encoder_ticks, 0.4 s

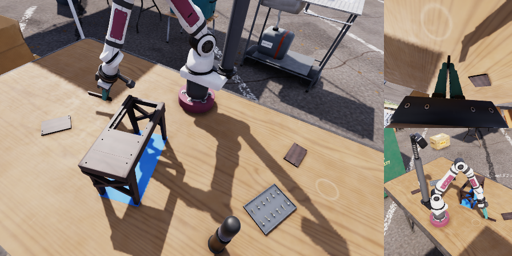R joints 36 32 125 -78 27 97, 258 -298 69, -1 -45 -89, 96 25 -13, 6. Camera 645 293 619, -59 -28 -76, -49 87 7
2459,2408,3465,1166,2352,3155,6

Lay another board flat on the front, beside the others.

2371,2401,3299,1408,2735,2709,3
